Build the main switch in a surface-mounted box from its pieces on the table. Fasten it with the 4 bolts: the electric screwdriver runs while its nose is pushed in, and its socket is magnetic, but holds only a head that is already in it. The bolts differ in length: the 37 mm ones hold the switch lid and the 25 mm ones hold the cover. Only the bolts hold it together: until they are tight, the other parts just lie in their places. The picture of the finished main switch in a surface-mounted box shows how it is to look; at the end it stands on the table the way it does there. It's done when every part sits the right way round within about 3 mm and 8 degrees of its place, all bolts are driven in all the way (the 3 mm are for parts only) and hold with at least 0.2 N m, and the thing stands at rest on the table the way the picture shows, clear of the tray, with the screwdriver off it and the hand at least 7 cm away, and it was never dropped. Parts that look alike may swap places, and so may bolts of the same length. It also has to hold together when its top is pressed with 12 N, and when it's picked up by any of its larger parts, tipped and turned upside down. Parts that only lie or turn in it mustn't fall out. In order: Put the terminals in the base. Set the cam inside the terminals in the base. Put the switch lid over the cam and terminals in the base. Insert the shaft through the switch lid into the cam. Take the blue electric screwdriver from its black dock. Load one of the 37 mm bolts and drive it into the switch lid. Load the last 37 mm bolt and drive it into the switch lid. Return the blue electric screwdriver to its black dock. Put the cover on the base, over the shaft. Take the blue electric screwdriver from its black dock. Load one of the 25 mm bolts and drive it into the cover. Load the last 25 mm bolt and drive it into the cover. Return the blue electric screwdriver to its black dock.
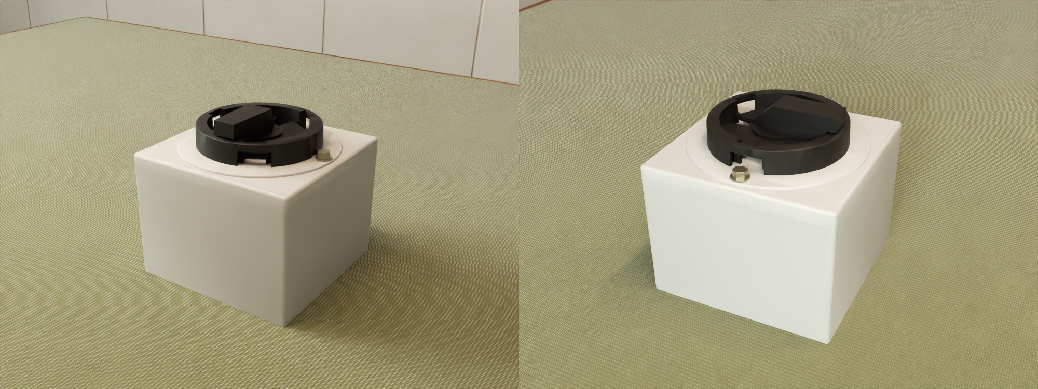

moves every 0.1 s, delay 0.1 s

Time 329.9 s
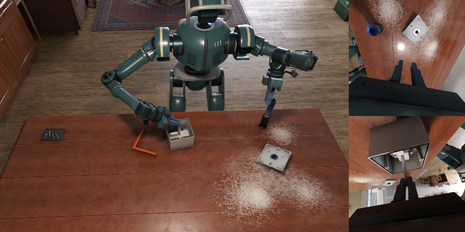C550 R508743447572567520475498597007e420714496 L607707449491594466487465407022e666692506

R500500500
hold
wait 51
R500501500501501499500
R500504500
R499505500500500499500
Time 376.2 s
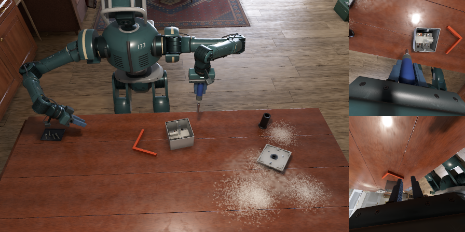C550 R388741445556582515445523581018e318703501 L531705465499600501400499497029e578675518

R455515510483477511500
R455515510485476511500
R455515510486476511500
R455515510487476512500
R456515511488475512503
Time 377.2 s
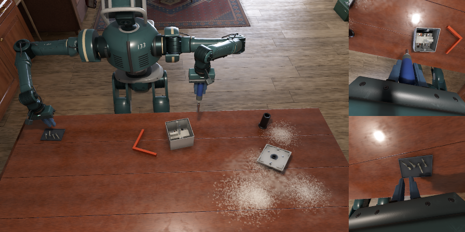C550 R338758456507600500401507489013e311685523 L531705465499600501400499497029e578675518

R476523506498486507500
R486523502499492504503
R495519500
R499513500500499501496
hold
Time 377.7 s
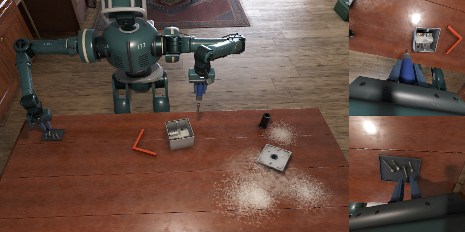C550 R328769458498600498405498470016e311684524 L531705465499600501400499497029e578675518

R500501500
hold
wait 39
R500501500500501500505
R500503500499503500500
R500506500499505500500
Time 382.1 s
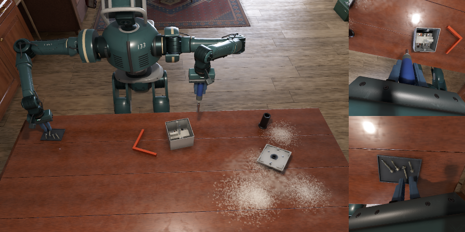C550 R328770458498600498404497471016e311684524 L531705465499600501400499497029e578675518

R500508501500506500500
R500510501500504499500
R500509500500502500500
R500507500500501500500
R500504500500500500503
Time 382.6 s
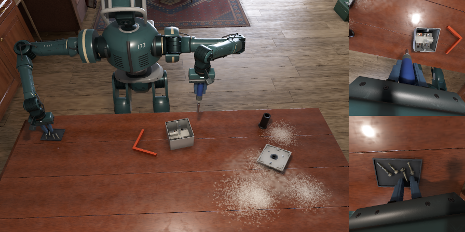C550 R329775458498600497402497478017e311686523 L531705465499600501400499497029e578675518

hold
R500500500500500500496
R500500500500500500480
hold
hold
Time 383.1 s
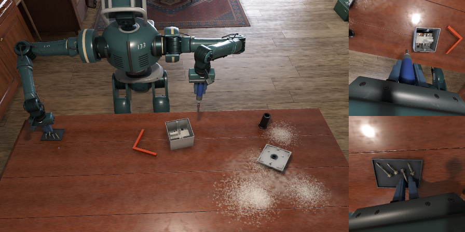C550 R329776458498600497402497478005e311686523 L531705465499600501400499497029e578675518

hold
hold
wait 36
R500497500 L498500499500500501500
R500492501 L494500496500500503500
R501485500 L486501491500500505500
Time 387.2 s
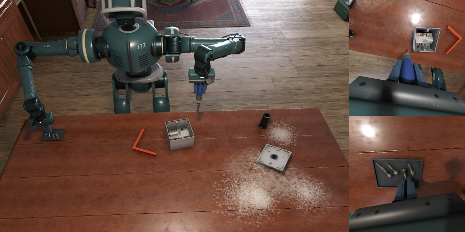C550 R329775458498600497402497478003e311686523 L531705465499600501400499497029e578675518

R503478499499499499500 L477503486499500509500
R514477495498496497500 L468505481499500512500
R529481491495492496500 L462506476499500515500
R541488487493488494500 L457507473499500517500
R547493485492486493500 L456507472499500518500
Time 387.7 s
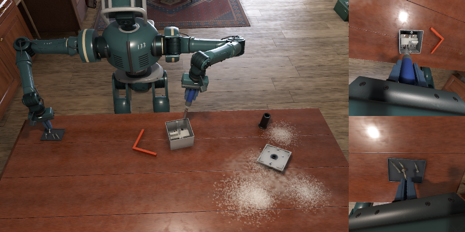C550 R335765456502600493404500472003e311683525 L517707456480598501402480497029e575673510

R549495485490485493500 L456507472499500518500e491500479
R550495485489485494500 L456506473498500518500
R551495485489486494500 L457505474498500518500
R550495484489486494500 L457505474499500518500
R551495484489486495500 L459505475499499517500
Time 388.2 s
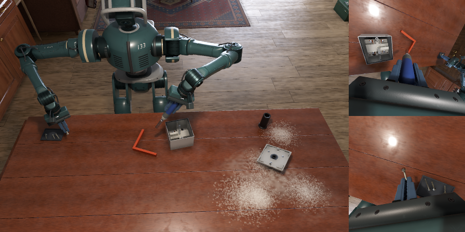C550 R362761448517596478416503446003e311691519 L493711441449586499414449498029e570675497

R551495484488486495500e507522478 L465503478499499515500
R550495485487486496500 L474502484499500512500
R550494485487487497500 L483501490499500508500
R551494486487487497500 L491500494
R550495485487488497500
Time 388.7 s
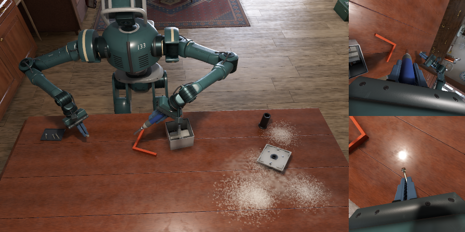C550 R391759440533587464433494426003e316704507 L477713430430571497429430498029e565680488

R551495485486488497500 L500499500500500501500
R550494486485488498500
R549494486485488498500
R548494485485489498500 L500499500
R547494486486490499500
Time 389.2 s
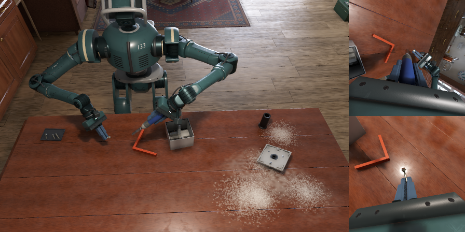C550 R419755432547574451451476416003e328719493 L476713430429570497430429498029e564680487

R544492488487491500500e527516479
R536490492490494500500
R527488496494497499500
R520488499497499500500
R513489500499499500500
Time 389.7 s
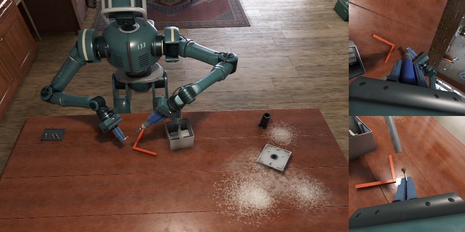C550 R441750426555562444462459417003e342727483 L476713430429570497430429499029e564680487

R508492501
hold
hold
hold
hold
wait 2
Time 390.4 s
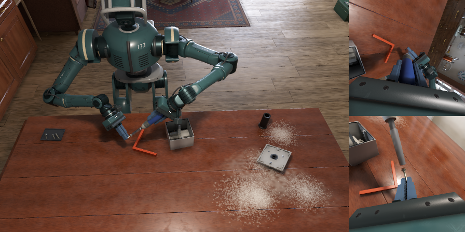C550 R445747426555562444463458417003e345728480 L476713430429570497430429498029e564680487

hold
hold
hold
R500499500
hold
hold
R500500500
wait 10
R502498499
R505497499
R505496499
R504496499
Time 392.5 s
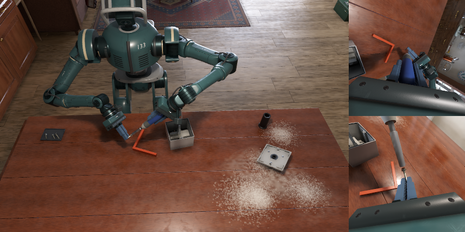C550 R445746426555562444463458417003e346728479 L476713430429570497430429498029e564680487

R504495500
R505495501
R506494501
R506494501
R506493501
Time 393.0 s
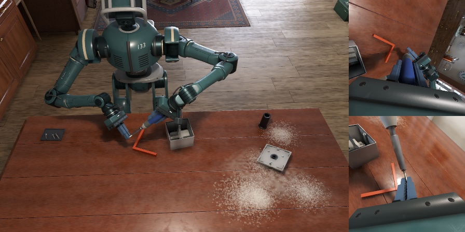C550 R447745426554563444463459417003e348728477 L477713429429571497429429499029e564680487

R507492501
R506493500
R507492501
R507492501
R507492501
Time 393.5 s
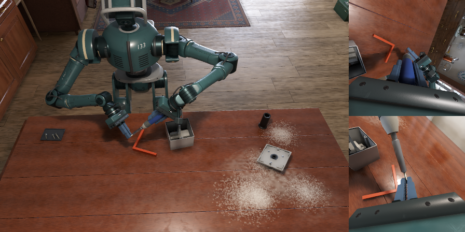C550 R449743426554563444463458417004e350727476 L477713429429571497430429498029e564680487

R508492501
R508492501
R507493501
R506493501
hold
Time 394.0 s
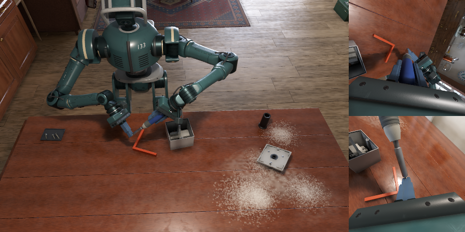C550 R451741426554563444463458417000e352727474 L477713429429571497429429498029e564680487

hold
hold
hold
R501498500
R500499500
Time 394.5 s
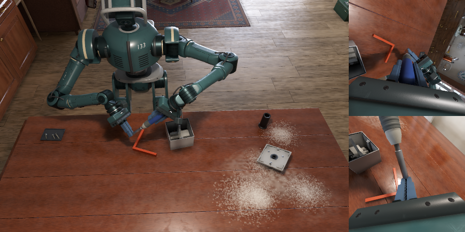C550 R451740426554563444463458417003e352727474 L477713429429570497430429499029e564680487

R499500500
R499501501
hold
hold
hold
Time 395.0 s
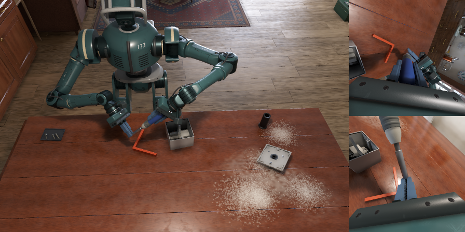C550 R451741426555562444463458417003e351727475 L476713430429570497430429498029e564680487

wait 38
R500500500500500500514
R500500500500500500510
hold
hold
R500499500
R497497502
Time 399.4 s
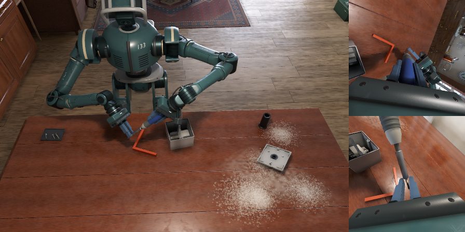C550 R451741426555562444463458417014e351727475 L476713430429570497430429498029e564680487

R495493506 L501498500500500500500
R495490512501499499500 L506497501500500497500
R501491517503496499503 L512495503500500492500
R517496521506491498503 L521491507500500486500
R533501524508486496495e514500490 L529488510500500480500
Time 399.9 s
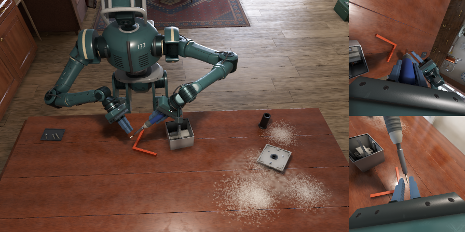C550 R450737431557563447465460415014e349726475 L479713430433574498426433498029e564678488

R541505526510484495500 L537484512501500475500e498472506
R542506526510484495500 L541482514501500472500
R542506526510484495500 L543481515501500471500
R543506527510483494500 L541484515501500472500
R542506526510483494500 L533494511501500478500
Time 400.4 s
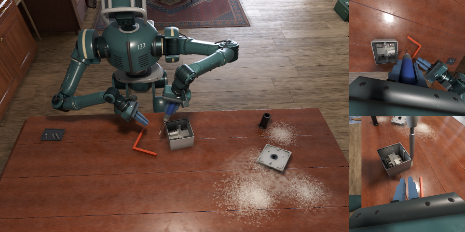C550 R471740445573564477489479403008e361728469 L498705437475597499403475497029e563665491

R541506525510484494500 L523507507501500485500
R539508524510485495503 L512520504501500492500
R534510522509487495503 L504528501
R521516514505492496495 L501530500e503508500
R510519507502496498500 L500526500
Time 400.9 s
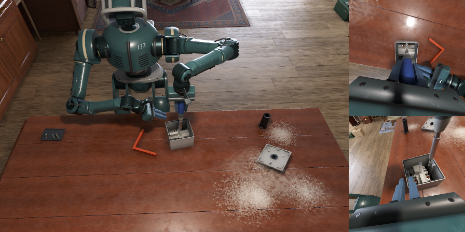C550 R493744460581557512517497401011e378732467 L509711441499600501400499497029e564664492

R503516503 L500518501
R501511501 L500511500
R500505500500500500500 L500504500
hold
hold
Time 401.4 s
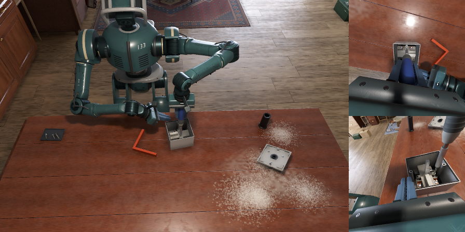C550 R495751462581556516521499402003e380736470 L509720441499600501400499497029e565667491

hold
hold
hold
hold
hold
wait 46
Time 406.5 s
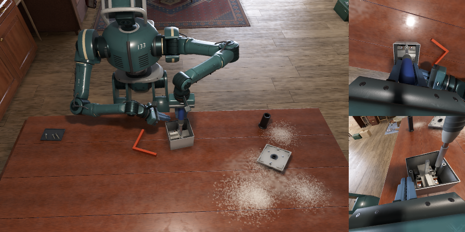C550 R495751462581556516520499402003e380735470 L509720441499600501400499497029e565667492

hold
hold
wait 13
L500501500
L501503500
L501504501
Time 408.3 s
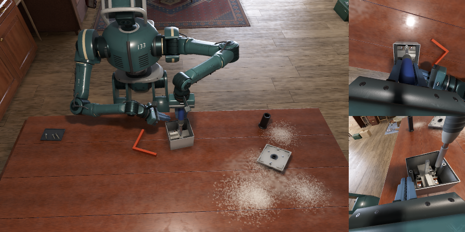C550 R495751462581556516520499402003e380735470 L509721441499600501400499497029e565667491

L500503501
L500503500
L500502500
L500501500
hold
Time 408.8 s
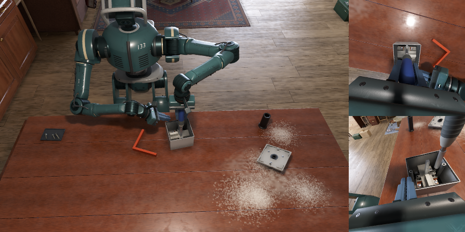C550 R495751462581556516520499402003e380735470 L510723441499600501400499497029e565668492

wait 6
L500500500
L500502500
L500504500
L500504500
L500504500
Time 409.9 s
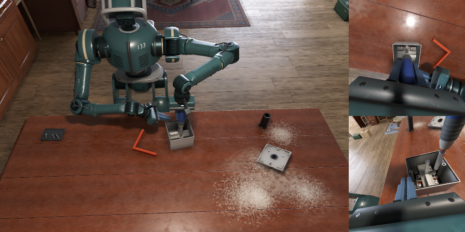C550 R495751462581556516520499402003e380735470 L510724441499600501400499497029e565668491

L500504500
L500504500
L500504501
L500505501
L500505500
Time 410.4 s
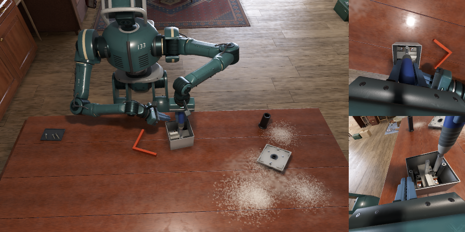C550 R495751462581556516520499402003e380735470 L510727441499600501400499497029e565669491

L500504500
L500503500
L500503500
L500503500
hold
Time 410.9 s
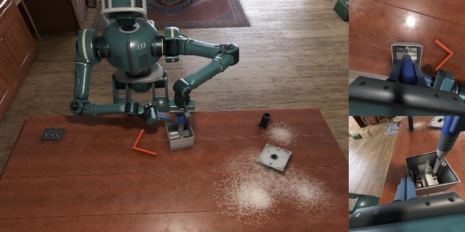C550 R495751462581556516520499402003e380735470 L510730441499600501400499497029e565671491

hold
hold
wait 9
R500503500 L500502500
R500505500 L500504500
R500507500 L500506500
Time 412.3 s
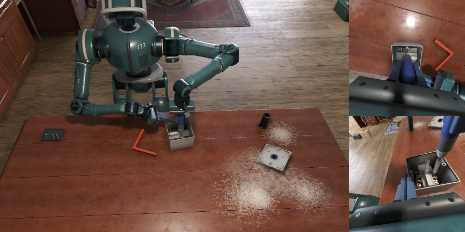C550 R495751462581556516521499402003e380736470 L510730441499600501400499497029e565671491

R500507499 L500508500
R500506499
R500507500
R500510500
R499512500 L501506500
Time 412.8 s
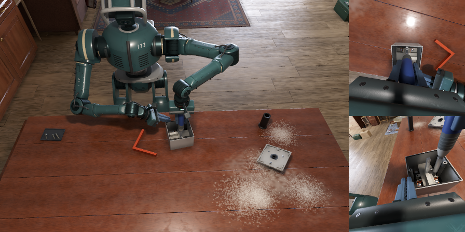C550 R495753462582555516520498402003e380737471 L509731441499600501400499497029e565671491

hold
hold
L500506500
hold
hold
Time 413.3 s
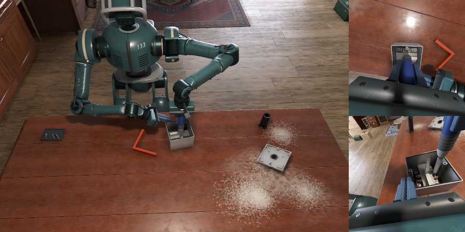C550 R496753462583553516520498402003e380737471 L509731441499600500400499497029e565671491

hold
L501506499
hold
hold
L500505500
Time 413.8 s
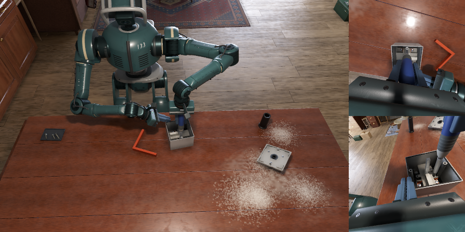C550 R496753462583553516520498402003e380737471 L510731441499600501400499497029e565671491

L500506500
hold
hold
hold
hold
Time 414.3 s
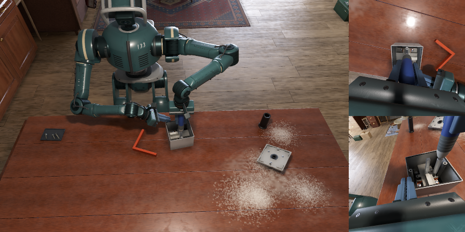C550 R496753462583553516520498402003e380737471 L509732441499600500400499497029e565672491

hold
L501506499
hold
hold
hold
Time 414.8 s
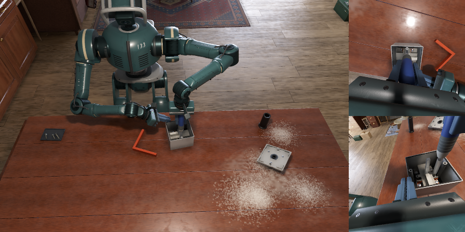C550 R496753462583553516520498402003e380737471 L509732441499600501400499497029e565672491

L500506500
hold
hold
hold
L501506500
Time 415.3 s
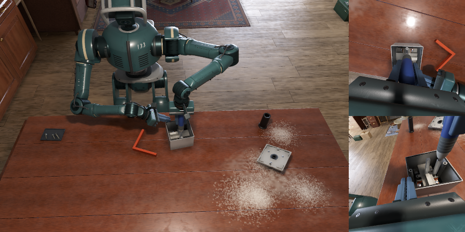C550 R496753462583553516520498402003e380737471 L509732441499600500400499497029e565672491

hold
hold
hold
hold
hold
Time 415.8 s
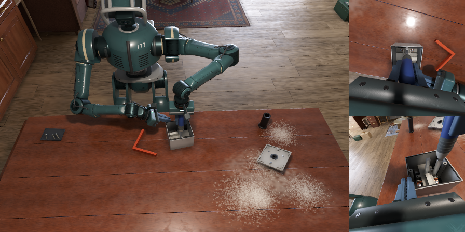C550 R496753462583553516520498402003e380737471 L509732441499600500400499497029e565672491

hold
hold
hold
hold
hold
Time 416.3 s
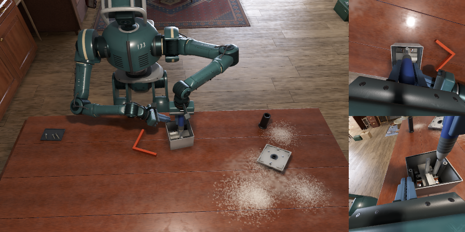C550 R496753462583553516520498402003e380737471 L509732441499600500400499497029e565672491

hold
hold
hold
hold
hold
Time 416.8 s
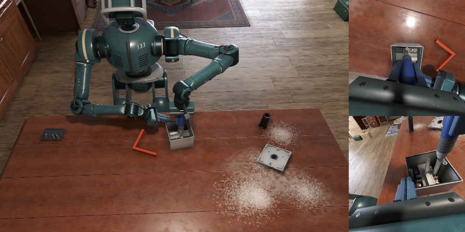C550 R496753462583553516520498402003e380737471 L509732441499600500400499497029e565672491

hold
hold
hold
hold
hold
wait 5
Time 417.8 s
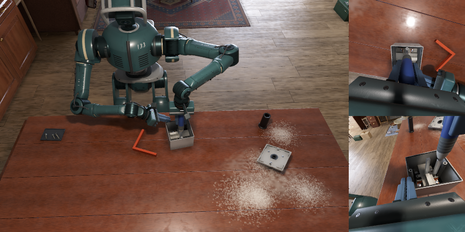C550 R496753462583553516520498402003e380737471 L509732441499600500400499497029e565672491

hold
hold
hold
hold
hold
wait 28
